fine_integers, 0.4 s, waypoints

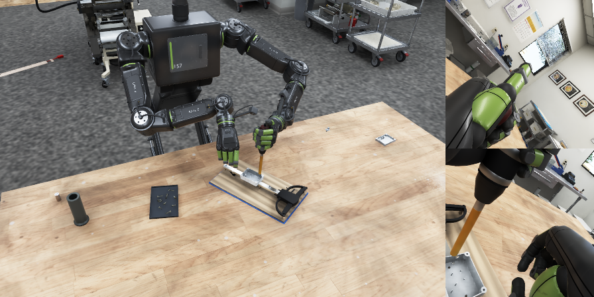R 560 13 95, 30 -1 -95, 90 -33 29, 2, tips 18 35 106, 18 59 108, 7 44 74, -10 40 66, -22 39 59. L 592 39 256, -1 -99 13, -99 -1 -12, 0, tips 67 -95 80, 21 -40 77, 5 -35 72, -11 -34 70, -29 -46 76. Base. Camera 1404 -378 907, -73 30 -62, 37 93 1
55962,1320,9497,23920,17019,3576,160,1772,3475,10631,1849,5892,10818,662,4377,7376,-974,4008,6631,-2166,3948,5922,59151,3850,25588,10483,-11943,13569,0,6715,-9481,7954,2125,-4018,7694,473,-3525,7186,-1144,-3371,6998,-2879,-4615,7582,0,0,0

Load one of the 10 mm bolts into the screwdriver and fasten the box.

55958,1317,9499,23921,17020,3579,137,1780,3489,10705,1847,5901,10816,660,4350,7315,-973,4009,6638,-2135,3956,5849,59186,3560,23979,10510,-11984,13549,0,6461,-9595,8003,2135,-4026,7329,481,-3647,6716,-1144,-3483,6613,-2883,-4574,7426,-5,9,5
